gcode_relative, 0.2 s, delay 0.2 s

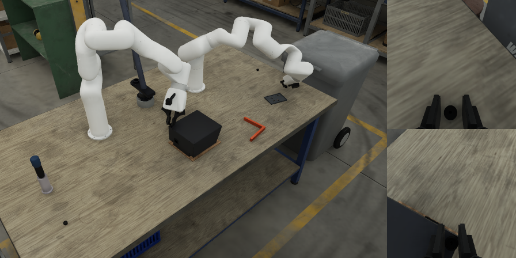R 362 -89 145, 32 -55 -77, -87 -50 0, 16. L 432 764 33, -55 33 -77, 51 86 1, 26. Camera 1377 -847 1172, -57 50 -65, 66 75 1

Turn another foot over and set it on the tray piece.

T1 G91 G1 X0.2 Y-0.3 Z-0.8 A0.0 B0.0 C0.0 S10.4
